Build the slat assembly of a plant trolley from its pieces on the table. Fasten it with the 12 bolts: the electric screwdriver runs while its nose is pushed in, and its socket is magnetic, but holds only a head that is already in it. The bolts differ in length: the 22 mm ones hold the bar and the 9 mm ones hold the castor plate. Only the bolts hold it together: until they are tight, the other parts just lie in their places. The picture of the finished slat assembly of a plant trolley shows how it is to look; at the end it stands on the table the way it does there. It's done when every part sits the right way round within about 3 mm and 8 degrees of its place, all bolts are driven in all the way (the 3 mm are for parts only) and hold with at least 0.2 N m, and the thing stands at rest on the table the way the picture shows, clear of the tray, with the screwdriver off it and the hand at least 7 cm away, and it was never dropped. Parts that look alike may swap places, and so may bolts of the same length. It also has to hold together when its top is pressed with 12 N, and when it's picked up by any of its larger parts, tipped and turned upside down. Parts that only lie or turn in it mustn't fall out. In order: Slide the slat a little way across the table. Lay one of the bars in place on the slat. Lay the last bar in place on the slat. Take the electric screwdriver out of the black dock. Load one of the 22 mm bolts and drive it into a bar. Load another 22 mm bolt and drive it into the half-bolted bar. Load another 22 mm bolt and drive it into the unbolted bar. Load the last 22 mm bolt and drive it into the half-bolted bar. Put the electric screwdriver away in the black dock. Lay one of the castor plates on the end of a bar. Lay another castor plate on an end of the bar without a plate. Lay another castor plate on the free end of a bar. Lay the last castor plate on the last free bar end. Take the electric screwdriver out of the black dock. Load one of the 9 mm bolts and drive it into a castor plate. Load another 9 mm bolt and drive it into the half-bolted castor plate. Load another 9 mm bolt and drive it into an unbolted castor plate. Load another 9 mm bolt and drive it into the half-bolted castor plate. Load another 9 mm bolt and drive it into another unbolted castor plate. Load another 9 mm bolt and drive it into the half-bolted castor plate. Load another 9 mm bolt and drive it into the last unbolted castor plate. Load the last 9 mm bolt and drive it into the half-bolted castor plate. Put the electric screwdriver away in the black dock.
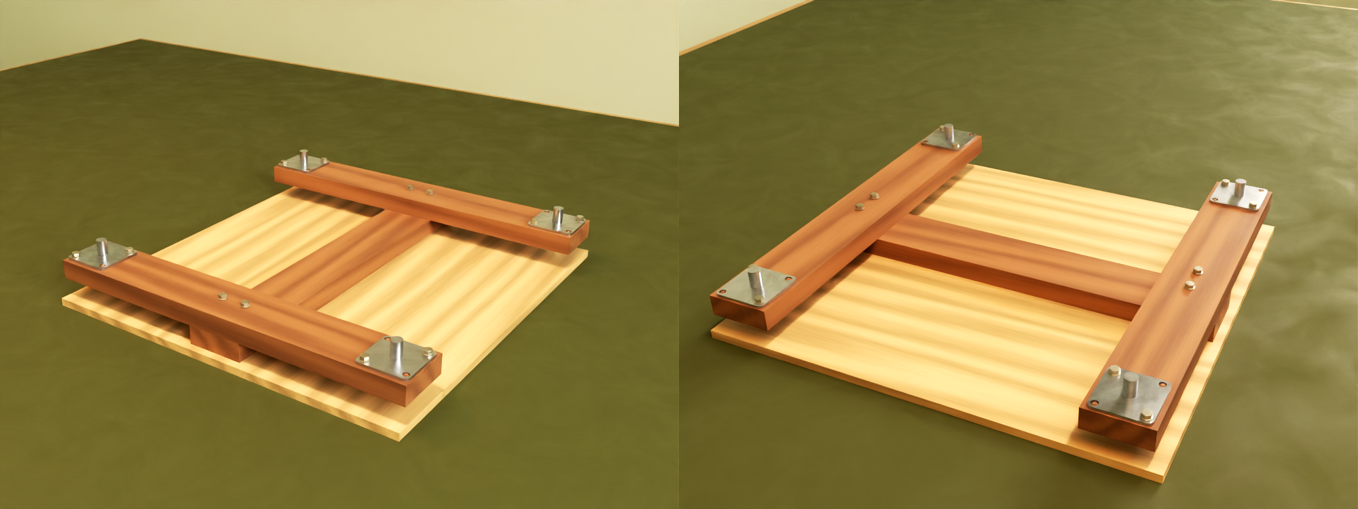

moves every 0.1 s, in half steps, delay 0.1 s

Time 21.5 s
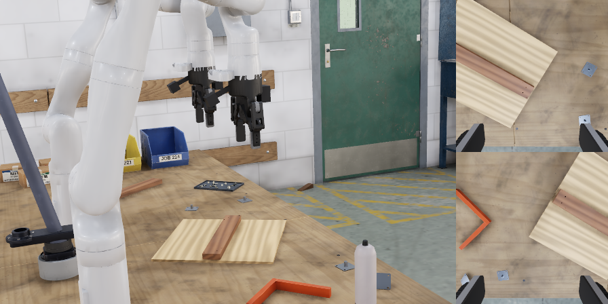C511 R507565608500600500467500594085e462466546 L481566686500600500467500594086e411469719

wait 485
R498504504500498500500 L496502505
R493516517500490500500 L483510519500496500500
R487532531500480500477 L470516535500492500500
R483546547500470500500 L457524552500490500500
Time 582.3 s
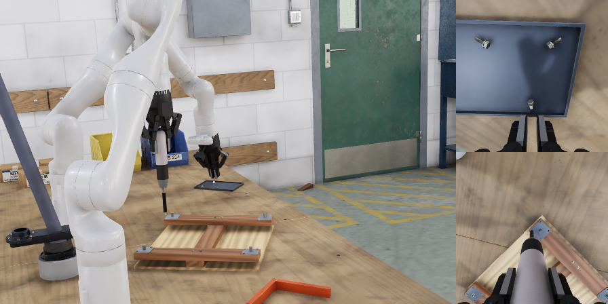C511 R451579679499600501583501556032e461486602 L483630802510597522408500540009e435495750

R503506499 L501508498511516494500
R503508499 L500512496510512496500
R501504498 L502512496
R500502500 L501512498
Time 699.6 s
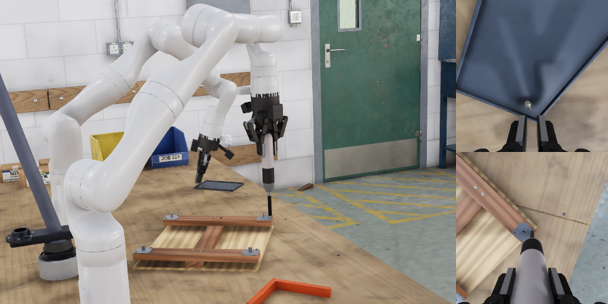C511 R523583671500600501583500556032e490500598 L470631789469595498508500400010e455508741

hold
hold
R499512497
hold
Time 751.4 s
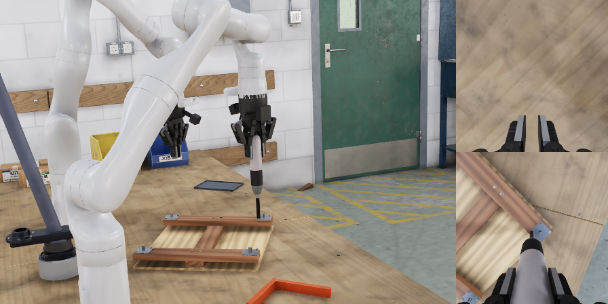C511 R514583666500600501583500556032e486492592 L456596740500600500448500414012e406465705

hold
hold
hold
hold
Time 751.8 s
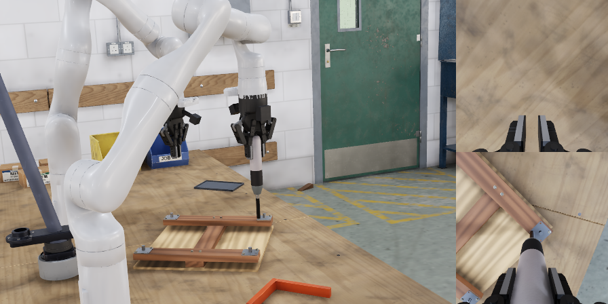C511 R514583666500600501583500556032e486492592 L456596740500600500448500414012e406465705

hold
R501512498
hold
hold
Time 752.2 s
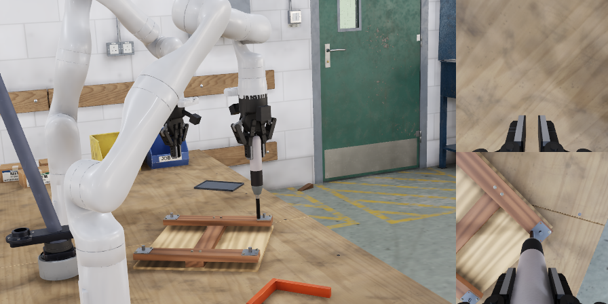C511 R514583666499600501583500556032e486492592 L456596740500600500448500414012e406465705

R499510497
hold
hold
hold
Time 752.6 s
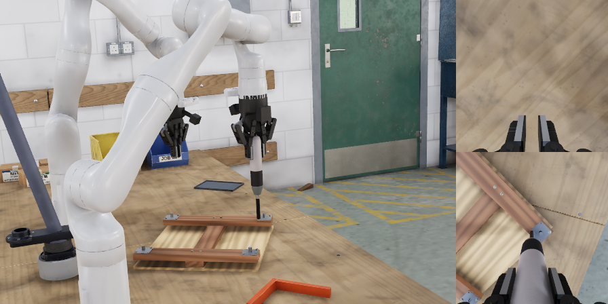C511 R514583666499600501583500556032e486492592 L456596740500600500448500414012e406465705

hold
R498512499
hold
hold
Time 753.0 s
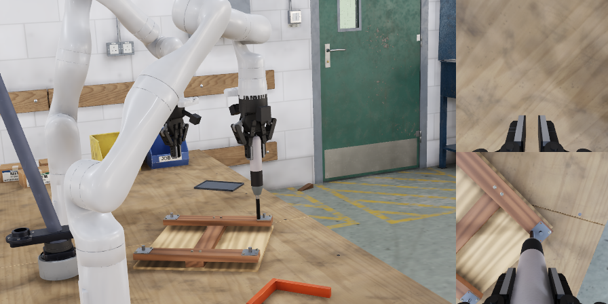C511 R514583666500600501583500556032e486492592 L456596740500600500448500414012e406465705

R499510497
hold
hold
R499512497
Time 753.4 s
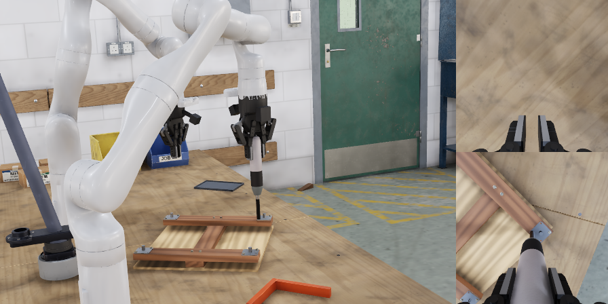C511 R514583666500600501583500556032e486492592 L456596740500600500448500414012e406465705

hold
hold
hold
hold
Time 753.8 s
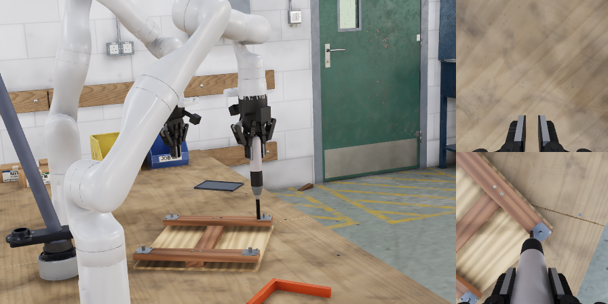C511 R514583666500600501582500557032e486492592 L456596740500600500448500414012e406465705

hold
hold
hold
R499512497
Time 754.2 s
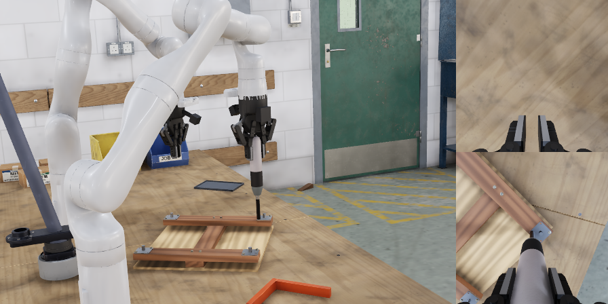C511 R514584666500600501583500556032e486492592 L456596740500600500448500414012e406465705

hold
hold
hold
hold
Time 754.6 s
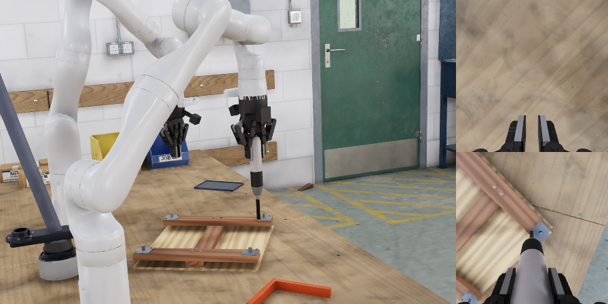C511 R514584666500600501583500556032e486492592 L456596740500600500448500414012e406465705

hold
hold
hold
hold
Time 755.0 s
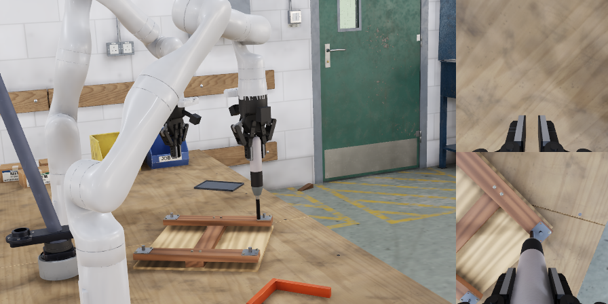C511 R514584666500600501583500556032e486492592 L456596740500600500448500414012e406465705

hold
hold
hold
hold
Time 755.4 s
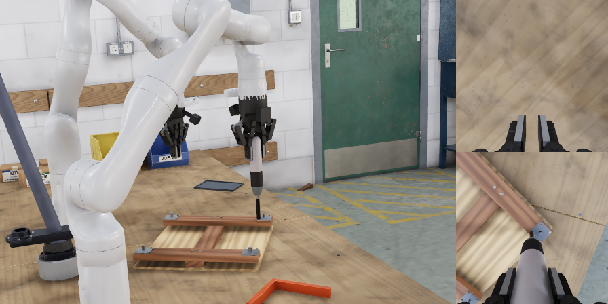C511 R514584666500600501583500556032e486492592 L456596740500600500448500414012e406465705

hold
hold
hold
hold
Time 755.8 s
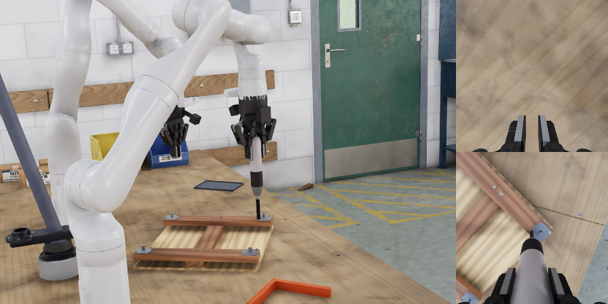C511 R514584666500600501583500556032e486492592 L456596740500600500448500414012e406465705

hold
hold
hold
hold
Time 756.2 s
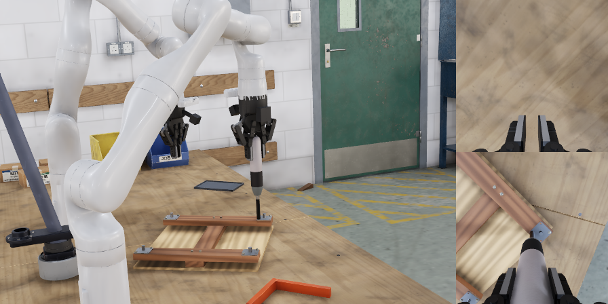C511 R514584666500600501583500556032e486492592 L456596740500600500448500414012e406465705

hold
hold
hold
hold
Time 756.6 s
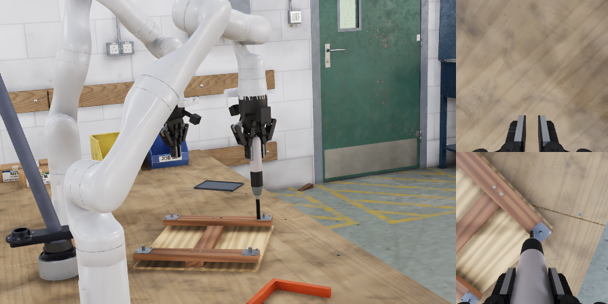C511 R514584666500600501583500556032e486492592 L456596740500600500448500414012e406465705

hold
hold
hold
hold
